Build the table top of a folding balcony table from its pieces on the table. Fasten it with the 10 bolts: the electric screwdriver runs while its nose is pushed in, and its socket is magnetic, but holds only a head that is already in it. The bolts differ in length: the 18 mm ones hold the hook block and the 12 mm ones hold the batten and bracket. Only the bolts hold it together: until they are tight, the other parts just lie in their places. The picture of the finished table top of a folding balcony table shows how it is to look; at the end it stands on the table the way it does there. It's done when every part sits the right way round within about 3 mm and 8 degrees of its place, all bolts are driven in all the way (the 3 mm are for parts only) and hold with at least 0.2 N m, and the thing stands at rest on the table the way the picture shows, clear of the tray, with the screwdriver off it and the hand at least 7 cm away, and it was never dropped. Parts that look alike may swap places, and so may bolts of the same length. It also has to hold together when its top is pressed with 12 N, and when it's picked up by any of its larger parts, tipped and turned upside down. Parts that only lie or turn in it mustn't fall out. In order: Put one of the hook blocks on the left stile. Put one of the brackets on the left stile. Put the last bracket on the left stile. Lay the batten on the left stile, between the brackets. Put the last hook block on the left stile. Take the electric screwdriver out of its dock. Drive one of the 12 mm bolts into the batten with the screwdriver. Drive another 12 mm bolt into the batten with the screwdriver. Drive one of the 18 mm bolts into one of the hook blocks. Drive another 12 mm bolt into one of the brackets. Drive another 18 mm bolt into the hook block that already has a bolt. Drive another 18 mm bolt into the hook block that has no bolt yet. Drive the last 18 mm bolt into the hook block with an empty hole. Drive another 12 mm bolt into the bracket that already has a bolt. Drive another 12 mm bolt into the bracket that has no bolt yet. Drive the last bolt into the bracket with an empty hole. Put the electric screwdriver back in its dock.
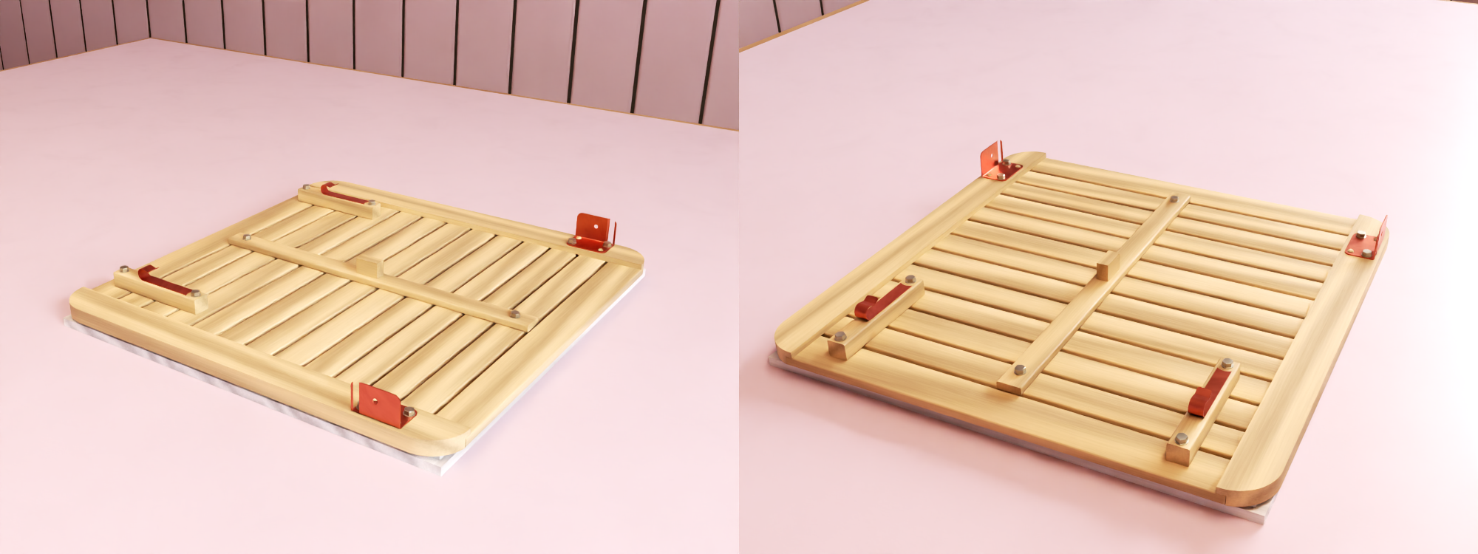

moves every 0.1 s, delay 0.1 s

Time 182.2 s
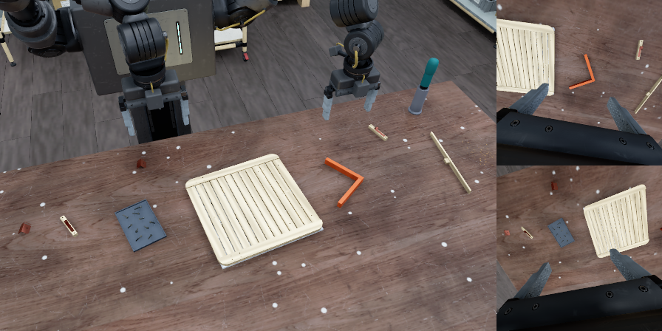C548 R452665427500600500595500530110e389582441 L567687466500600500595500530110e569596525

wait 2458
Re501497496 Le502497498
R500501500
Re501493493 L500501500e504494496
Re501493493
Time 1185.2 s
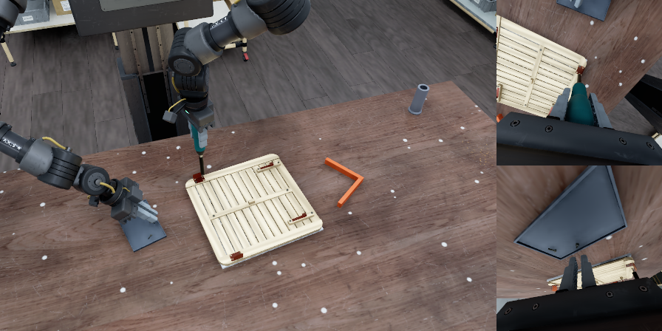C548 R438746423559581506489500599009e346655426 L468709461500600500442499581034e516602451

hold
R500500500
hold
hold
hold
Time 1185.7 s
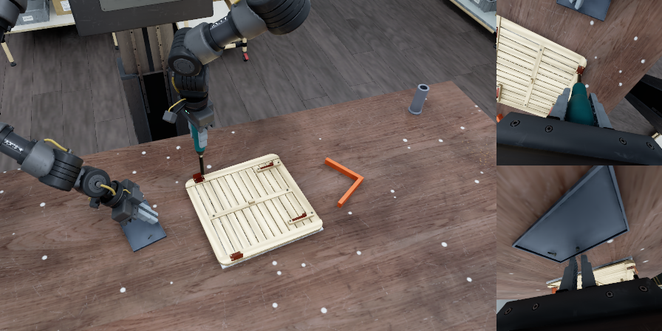C548 R438747423559581506489500599009e346655426 L468709461500600500442499581034e516602451

hold
hold
hold
hold
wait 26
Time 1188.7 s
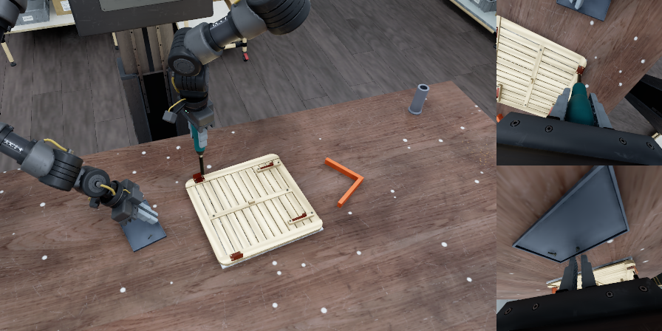C548 R438747423559581506489500599009e346655426 L468709461500600500442499581034e516602451

hold
hold
hold
hold
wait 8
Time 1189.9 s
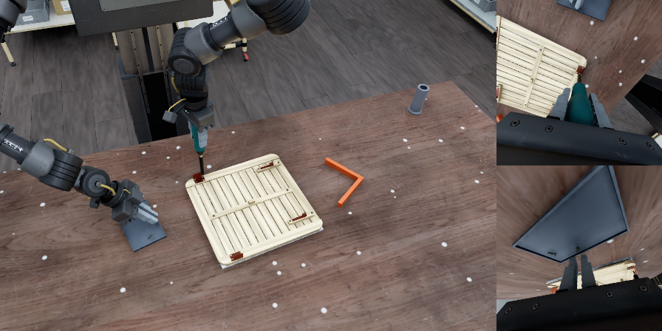C548 R438747423559581506489500599009e346655426 L468709461500600500442499581034e516602451

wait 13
R500501500
R500504500 L499500500
R500507501 L499502500
R500507501 L499506500
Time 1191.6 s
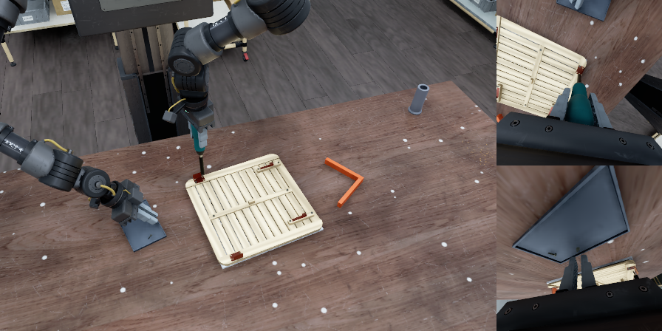C548 R438747423559581506489500599009e346656426 L468709461500600500442499581034e516602451

R501505500 L500507500
R501503499 L500506500
R500502500500499500503 L500504500
R500501501500499500503 L500503501
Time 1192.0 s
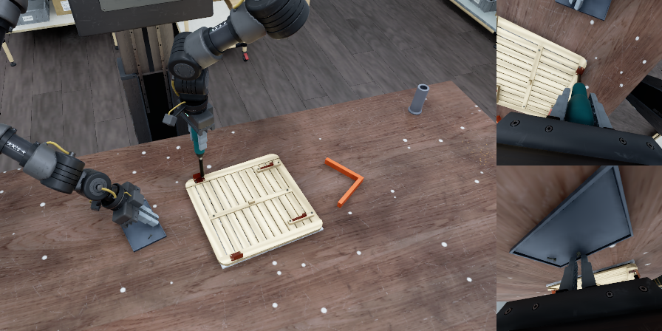C548 R438750423559581506489500599009e347657427 L468712461500600501442499581034e516605451

R500500501500500500503 L500503501e497500499
R500500500500500500496e501498498
R499500500
R497500499
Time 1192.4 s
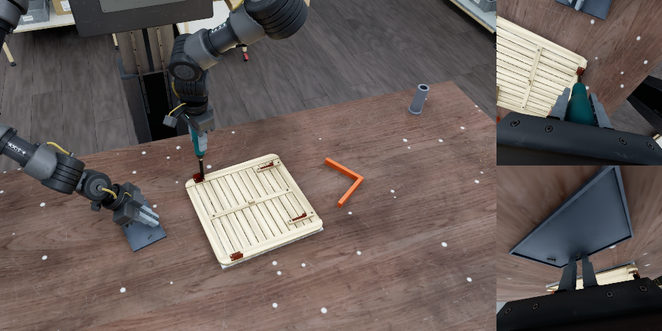C548 R438750423559581507489500599012e347657426 L468712461500600500442500581034e515604451

R495501500500500504500 L500502501
R493501499499500512500
R494502499498500522500
R494503499497500529500
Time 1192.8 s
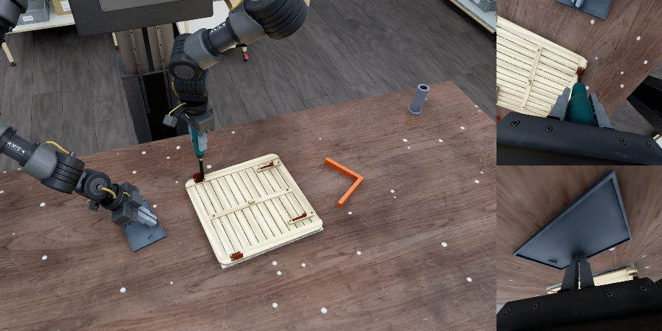C548 R436750423554584506489500599005e348655425 L468712461500600500442500581034e515604451

R494503499496500533500
R494503499496500531500
R496503499497500525504
R498502499498500515500
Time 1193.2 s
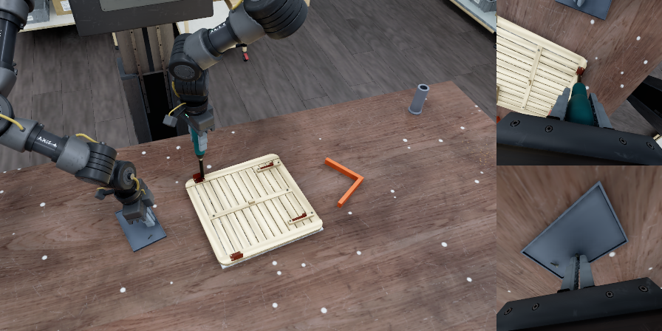C548 R435751423518598502489500599005e368651419 L468712461499600500442500581034e515604451

R499501500
R501501500
hold
hold
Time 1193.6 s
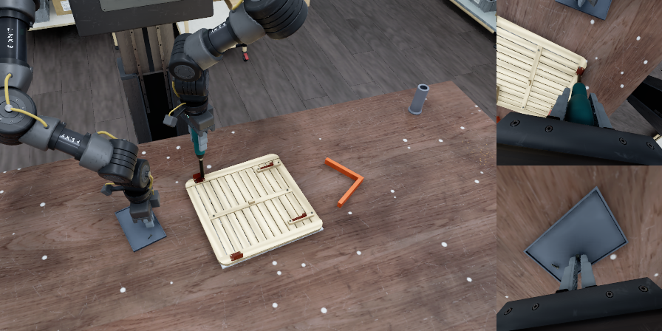C548 R434752422505600501489500599008e378651419 L468712461500600500442500581034e515604451

R502500501500500500497
hold
hold
R500500500500500500497
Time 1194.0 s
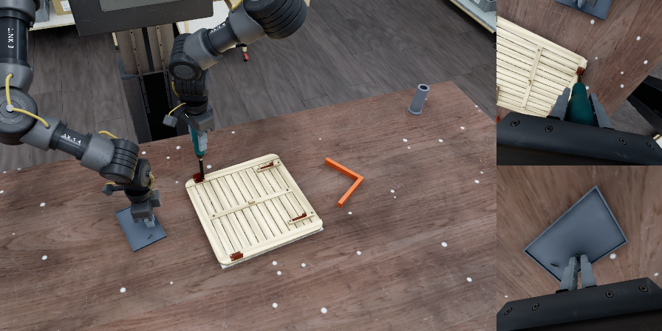C548 R435752423505600501489500599003e378651419 L468712461500600500442500581034e515604451

hold
hold
R500500500500500500504
hold
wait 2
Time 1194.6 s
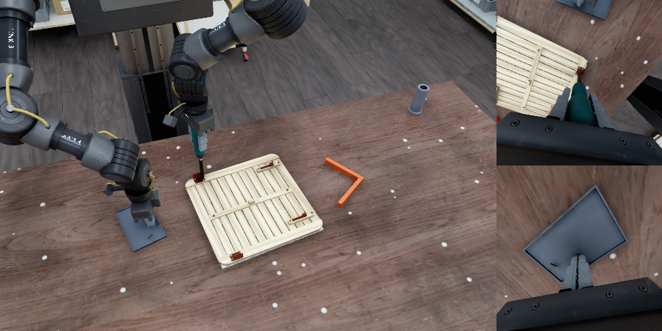C548 R435752423505600501489500599002e378651419 L468712461500600500442500581034e515604451

hold
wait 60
R500497499 L500501501
R500492499 L500500501
R502484498500498498500e497488493 L500500502
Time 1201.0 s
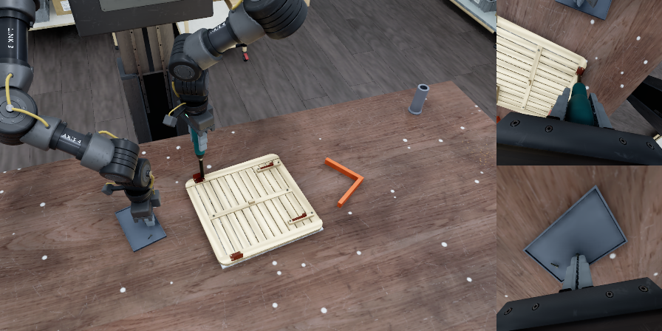C548 R435750422505600501489500599002e378650419 L468712461500600500442500581034e515604451

R505478498499494497500
R509474496497486494500 L499502501
R512475496495479491500 L499503500
R515477495492474488500 L499504500
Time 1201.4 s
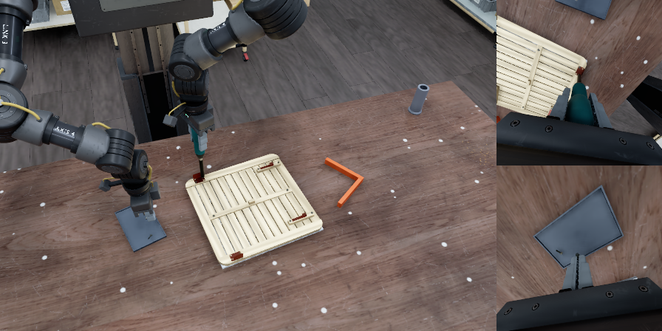C548 R437743421511599499477504597002e376645416 L468712461500600500442500581034e515604451

R516481496490471487500 L500505500
R516484496489470487500 L500505500
R515486496487470487500
R516487496486470487500e481493498
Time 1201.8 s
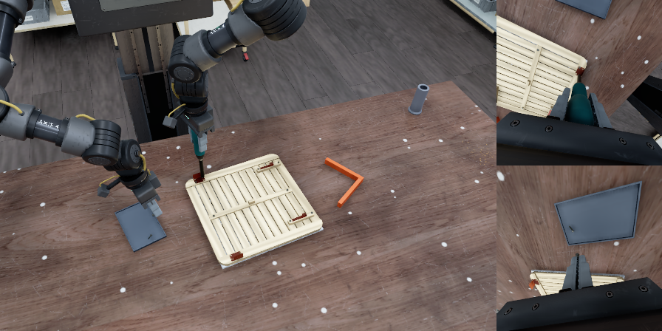C548 R443736420528596493445522580002e369641414 L468713461500600500442500581034e515605451

R515488496484471488500
R516489496483472488500
R515490496481472489500 L500504500
R514491497480473489500
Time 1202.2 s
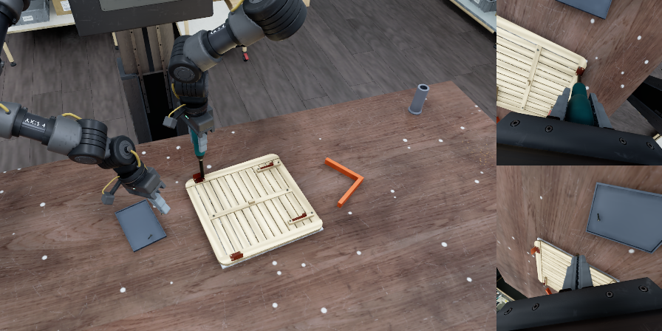C548 R449731418546588488425546548002e363639414 L468713461500600500442500581034e515605451

R514491496478474490500
R515492497477475490500
R516491496476476490500e494505503
R516491497475477491500
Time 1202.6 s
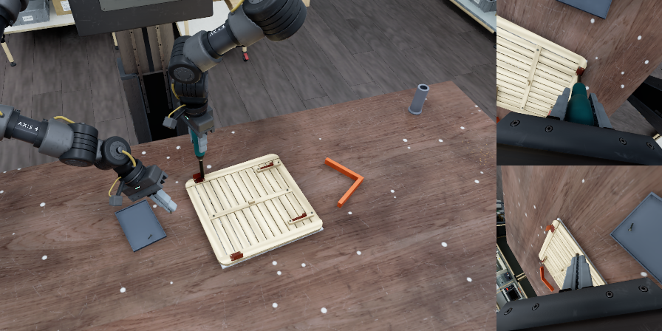C548 R454727417562576483423564505002e358641415 L468713461500600501442500581034e515605451

R516490497474478491500 L501504500
R516491498472479492500
R516491497471480492500 L500504500
R517491497470482492500
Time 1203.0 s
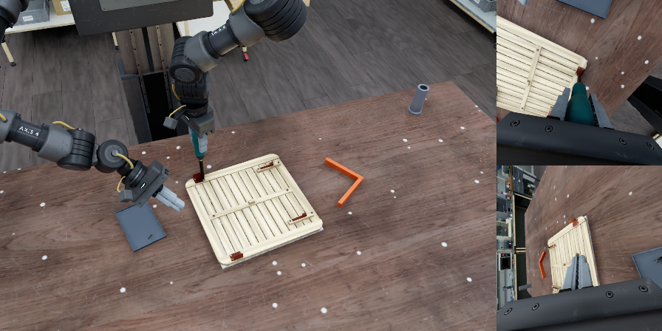C548 R460724416575562478435565461002e357643416 L468714461500600501442499581034e515606451

R517491497470483492500e500520510
R516491497469484493500
R517491497469486493500
R518491497468488493500
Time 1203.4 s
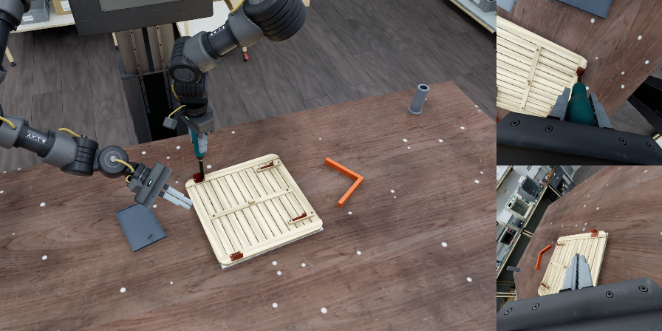C548 R468720415587542475456544422002e359651420 L468714461500600501442500581034e515606451

R519491498467489494500e511522513
R519491497469491494500
R519491497473493495500
R517492498480496496500
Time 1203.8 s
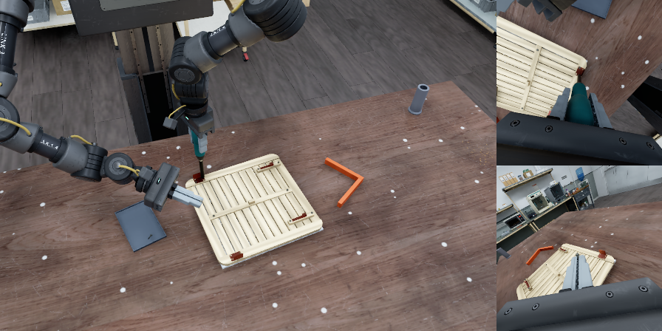C548 R474717414593526473468515406002e362657423 L468714461500600501442500581034e515606451

R516493499487498498500
R512495500493499499500
L500503500
L500504500
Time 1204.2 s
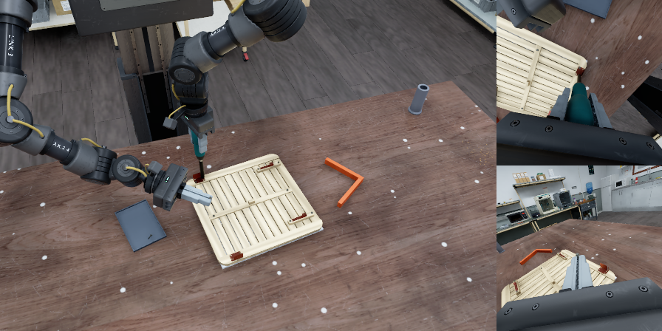C548 R480714414594519472471500404002e368660425 L468714461500600501442499581034e515606451

hold
hold
hold
hold
